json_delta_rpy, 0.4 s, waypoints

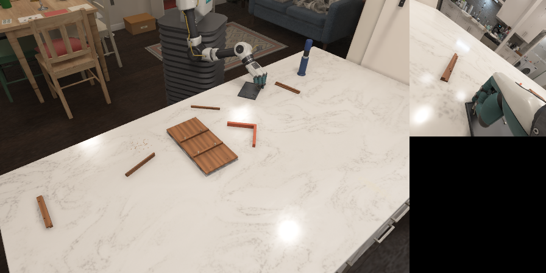R 537 -324 12, 25 -7 -96, 81 -52 25, 0, tips 21 44 81, 19 47 124, 7 43 74, -10 40 66, -22 39 59. Base. Camera 802 -1634 832, -31 67 -67, 91 41 -1

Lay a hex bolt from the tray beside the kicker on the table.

{"arm": {"position": {"x": -59.4, "y": 2.2, "z": -3.8}, "rotation": {"roll": 0.1, "pitch": 0.8, "yaw": 0.0}, "thumb": {"thumb_x": 0.1, "thumb_y": 0.1, "thumb_z": -0.1}, "index": {"index_x": 1.0, "index_y": -12.6, "index_z": -5.7}, "middle": {"middle_x": 0.0, "middle_y": 0.0, "middle_z": 0.1}, "ring": {"ring_x": 0.0, "ring_y": 0.0, "ring_z": -1.0}, "little": {"little_x": 0.6, "little_y": 0.6, "little_z": -0.5}}, "base": {"forward": 0.0, "left": -0.1, "turn_left": 0.0}}
